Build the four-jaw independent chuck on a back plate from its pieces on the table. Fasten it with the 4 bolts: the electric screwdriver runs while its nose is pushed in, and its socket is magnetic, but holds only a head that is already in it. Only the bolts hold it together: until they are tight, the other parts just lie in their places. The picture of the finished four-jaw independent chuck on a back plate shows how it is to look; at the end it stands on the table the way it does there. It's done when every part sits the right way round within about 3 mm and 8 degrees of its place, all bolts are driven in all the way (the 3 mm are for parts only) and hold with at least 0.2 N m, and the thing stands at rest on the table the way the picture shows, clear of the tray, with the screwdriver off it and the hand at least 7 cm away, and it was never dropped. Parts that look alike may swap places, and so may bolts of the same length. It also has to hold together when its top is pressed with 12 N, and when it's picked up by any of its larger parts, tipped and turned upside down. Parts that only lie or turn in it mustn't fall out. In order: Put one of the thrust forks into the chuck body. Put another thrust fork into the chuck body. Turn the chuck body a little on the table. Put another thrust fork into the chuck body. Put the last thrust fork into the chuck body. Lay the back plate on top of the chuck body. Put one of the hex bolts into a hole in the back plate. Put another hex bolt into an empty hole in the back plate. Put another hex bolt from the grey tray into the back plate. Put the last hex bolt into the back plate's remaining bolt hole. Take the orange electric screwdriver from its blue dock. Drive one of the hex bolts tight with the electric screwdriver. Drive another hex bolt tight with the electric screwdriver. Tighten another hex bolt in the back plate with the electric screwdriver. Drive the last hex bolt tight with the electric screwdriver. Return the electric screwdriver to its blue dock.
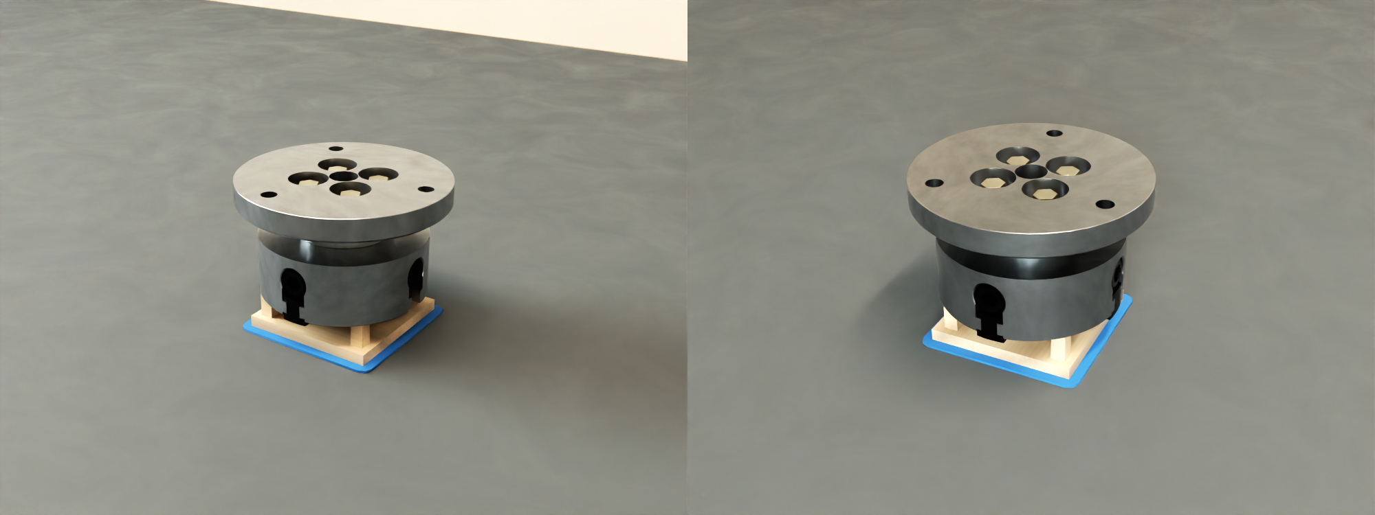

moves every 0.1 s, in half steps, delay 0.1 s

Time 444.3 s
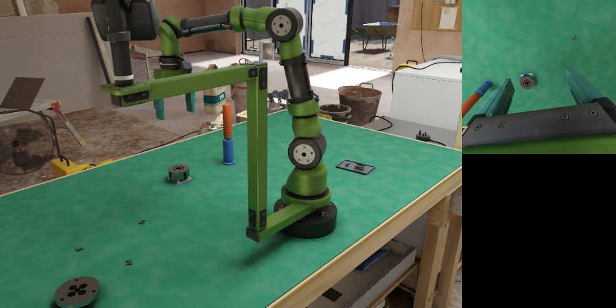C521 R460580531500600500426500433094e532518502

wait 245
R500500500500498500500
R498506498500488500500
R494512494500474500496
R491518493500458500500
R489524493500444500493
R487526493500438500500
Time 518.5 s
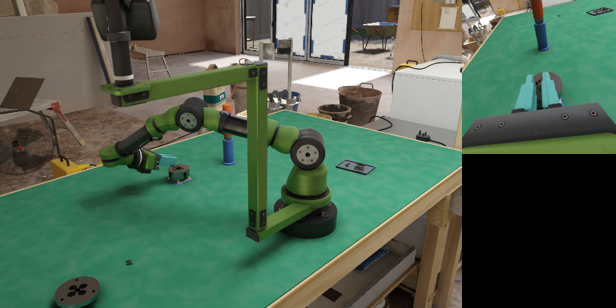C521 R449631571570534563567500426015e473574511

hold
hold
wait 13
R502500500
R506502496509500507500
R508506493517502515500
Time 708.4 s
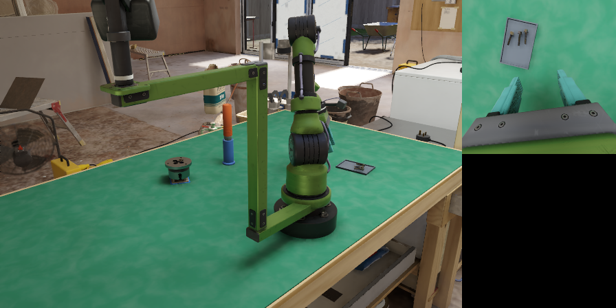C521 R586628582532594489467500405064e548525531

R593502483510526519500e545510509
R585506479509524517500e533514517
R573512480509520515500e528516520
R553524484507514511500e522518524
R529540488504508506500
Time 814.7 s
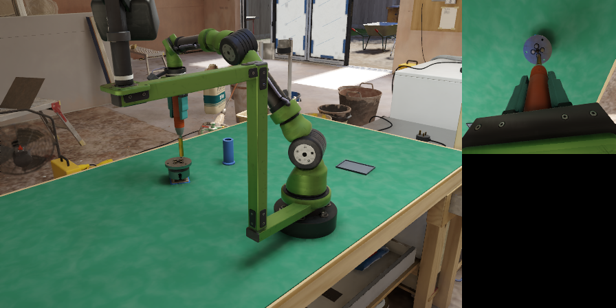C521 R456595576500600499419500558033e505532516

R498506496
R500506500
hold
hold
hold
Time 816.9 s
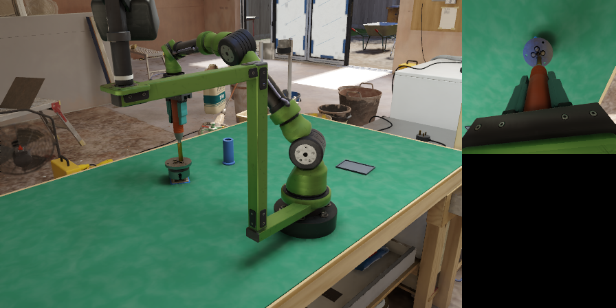C521 R455599574500600501419500558033e504532514

hold
R500508500
hold
hold
R500508500
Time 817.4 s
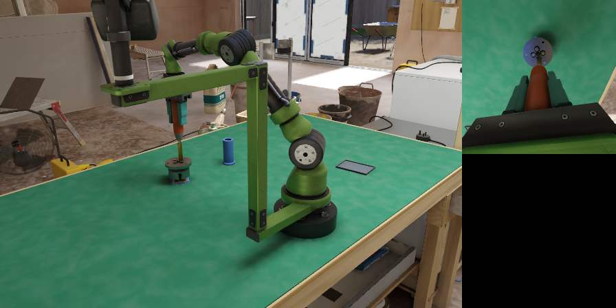C521 R455599574500600500419500558033e504532514

R500508502
hold
R500508500
R500510500
hold
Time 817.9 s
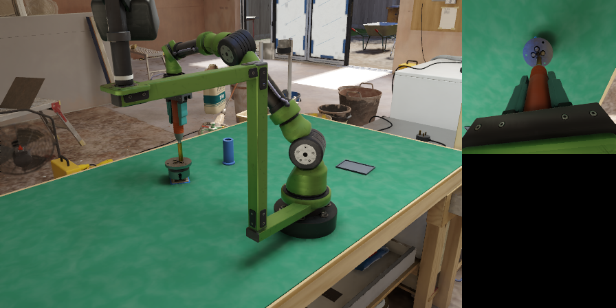C521 R455599575500600500419500558033e504533514

hold
R500508500
hold
R500508500
R500508498
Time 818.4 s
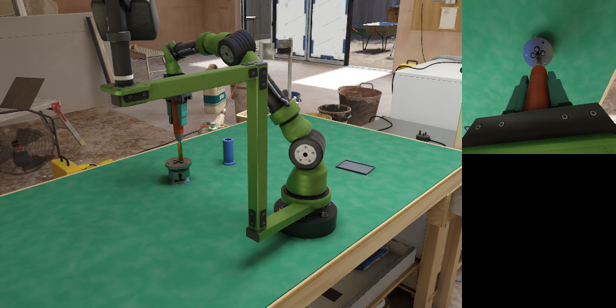C521 R455600575500600500419500558033e504533514

hold
R500508498
R500510500
hold
hold
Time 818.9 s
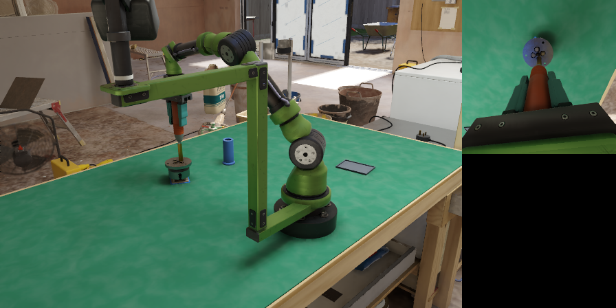C521 R455600574500600500419500558033e504533514

hold
hold
R500510498
hold
R500508500
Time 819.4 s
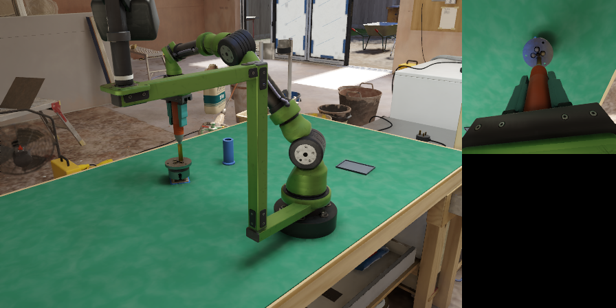C521 R455601574500600500419500558033e504533514

hold
hold
hold
hold
hold
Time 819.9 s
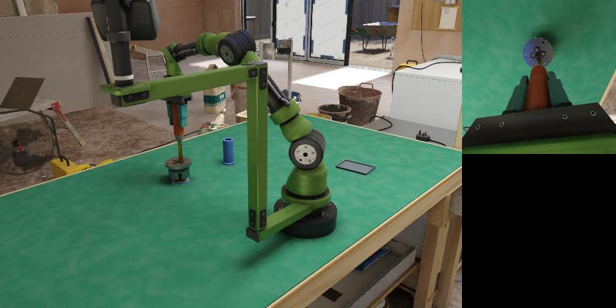C521 R455601575500600500418500557033e504533514

hold
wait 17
R498506498
R498498498
R498486498
R498476498
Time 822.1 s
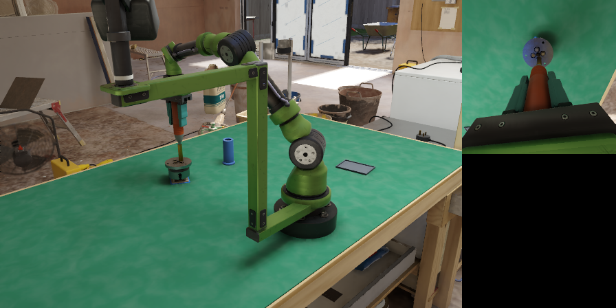C521 R455600574500600500419500558033e503533514

R496464494
R489478485
R482496473
R484504475
R491504483
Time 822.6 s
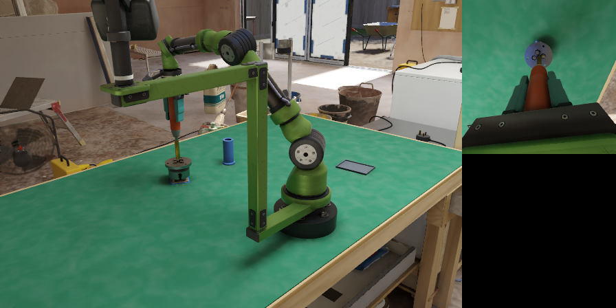C521 R453596571500600500419500558033e504532513

R495506490
R498506496
hold
hold
hold
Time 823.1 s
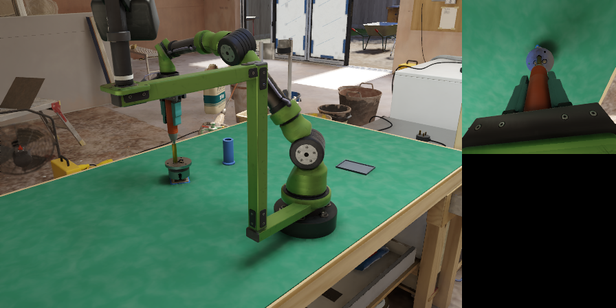C521 R451597569500600500419500558033e504532511

hold
hold
hold
hold
hold
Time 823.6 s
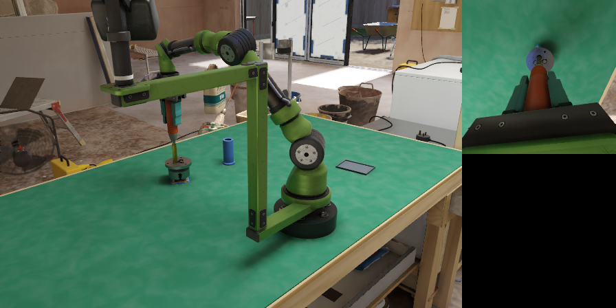C521 R451597569500600500419500558033e504532511

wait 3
R500500500
R500506500
R500508500
R500506500
R500508500
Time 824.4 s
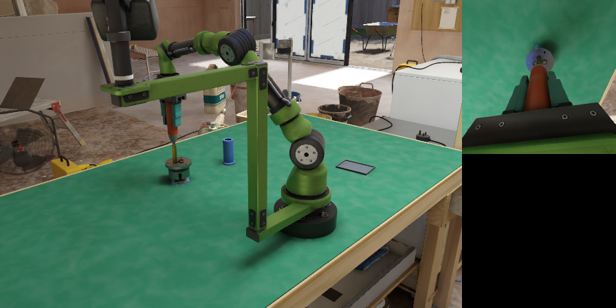C521 R451598569500600500419500558033e504532511

hold
R500508500
hold
hold
hold
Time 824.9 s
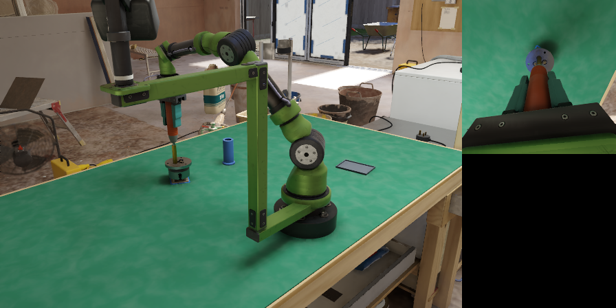C521 R451599569500600500419500558033e503532512

hold
R500508500
hold
hold
R500508500
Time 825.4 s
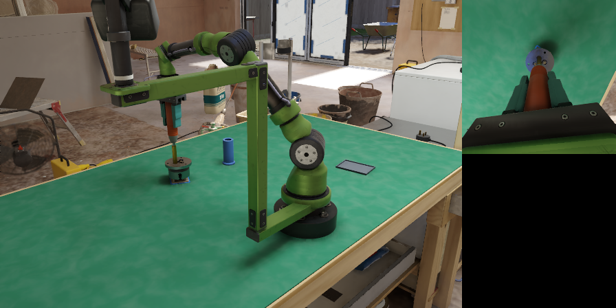C521 R451599569500600500419500558033e503532512

hold
hold
hold
R500506502
R500508502
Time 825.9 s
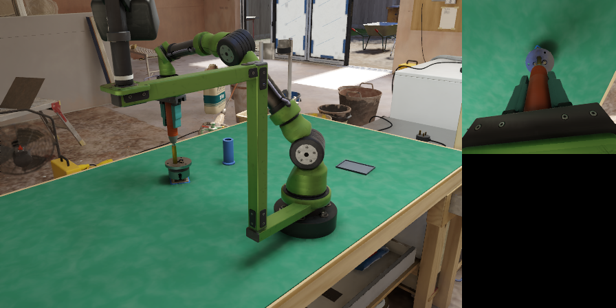C521 R451599569500600500419500558033e503532512

hold
R500508500
hold
hold
hold
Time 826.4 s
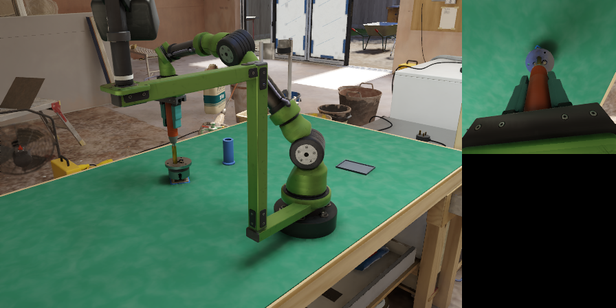C521 R451600569500600500419500558033e503532512

hold
hold
hold
R500508500
hold
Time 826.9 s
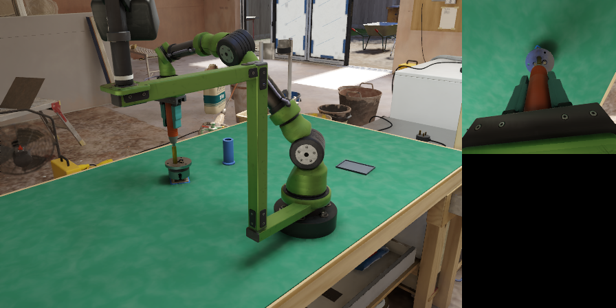C521 R451600569500600500418500558033e503532512

hold
hold
R500508500
R500508500
R500510500
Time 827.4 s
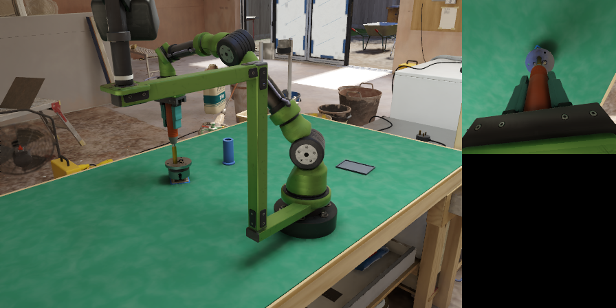C521 R451600569500600500418500558033e503532512

hold
hold
R502508500
hold
R500508498
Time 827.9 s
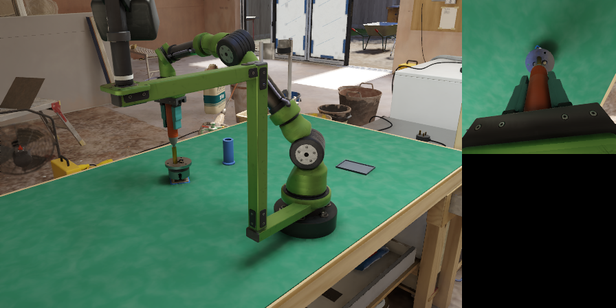C521 R451601569500600500418500558033e503532512

hold
hold
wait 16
R500506500
R500498500
R500488500
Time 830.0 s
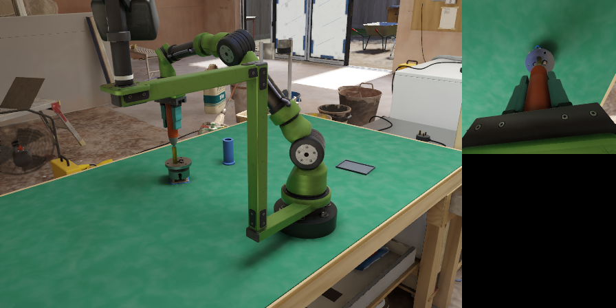C521 R451601569500600500419500558033e503532511

R500478500
R500468502
R497474512
R496488524
R496500522
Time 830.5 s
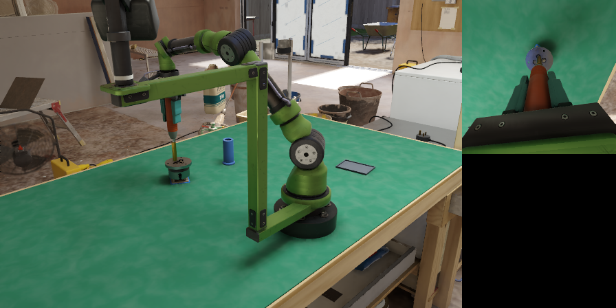C521 R451595570500600500419500558033e503532512

R497506516
R499506510
R498506504
R500504500
hold
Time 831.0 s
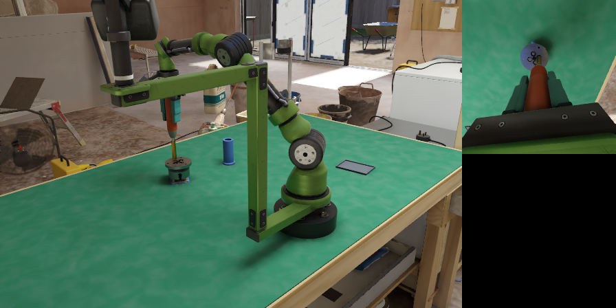C521 R450597574500600500419500558033e501534515

R500498500
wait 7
R500500500
R500504500
R498506500
R498508500
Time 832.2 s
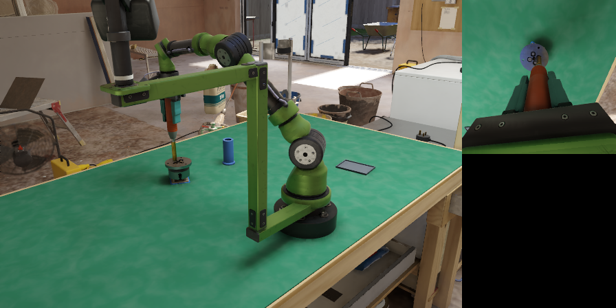C521 R450597574500600500419500558033e501534515

R500510500
R500510500
R500508500
hold
R500504500
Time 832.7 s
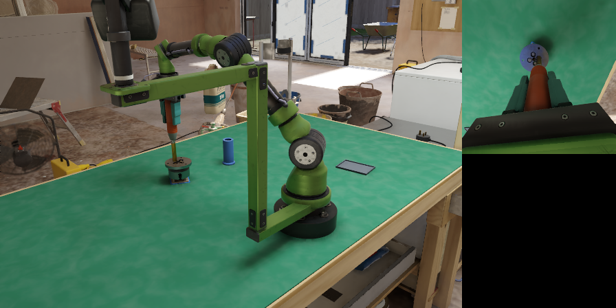C521 R450599574500600500419500558033e501535515

R500506498
hold
R500506500
hold
hold
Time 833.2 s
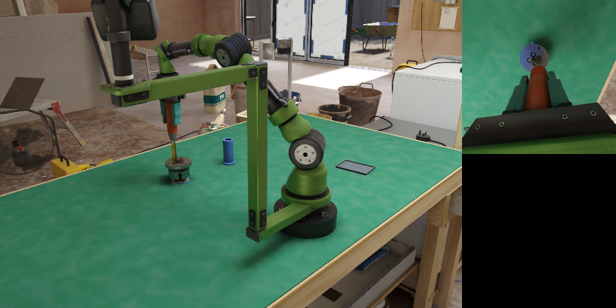C521 R450599574500600500419500558033e501535515

R500508500
hold
hold
R500508500
hold
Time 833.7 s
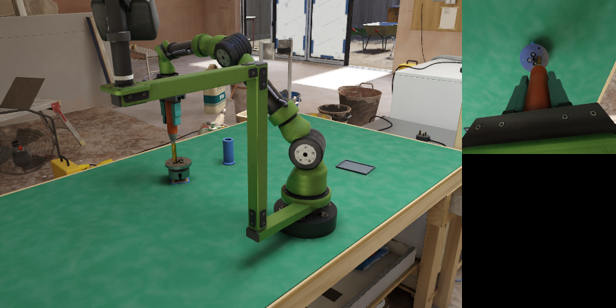C521 R450599574500600500419500558033e501535515

R500508500
hold
R500510500
hold
hold
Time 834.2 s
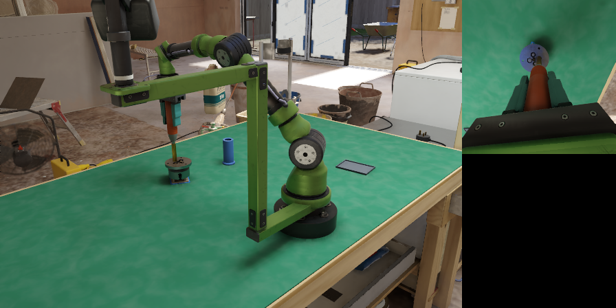C521 R450600574500600500419500558033e501535515

R500508500
R500510500
hold
R500510498
hold
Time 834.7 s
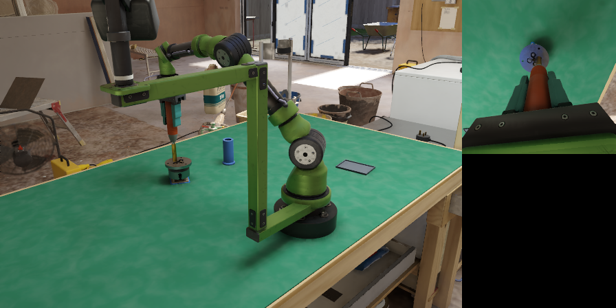C521 R450600574500600500419500558033e501535515

hold
hold
hold
R500510498
R498510498
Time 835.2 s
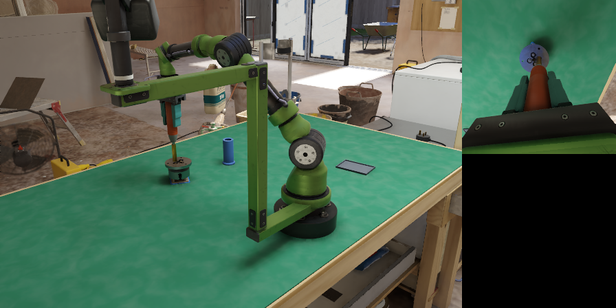C521 R450600574500600500419500558033e501535515

hold
R498510500
hold
hold
R500508500
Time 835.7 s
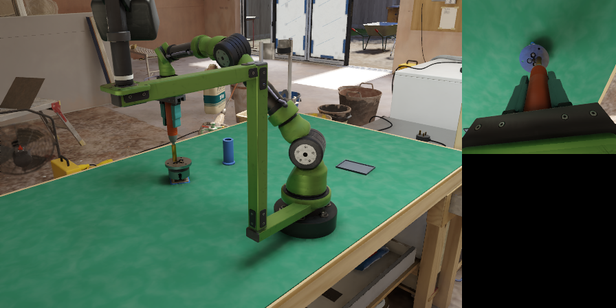C521 R450601574501600500419500558033e501535515

hold
hold
hold
hold
hold
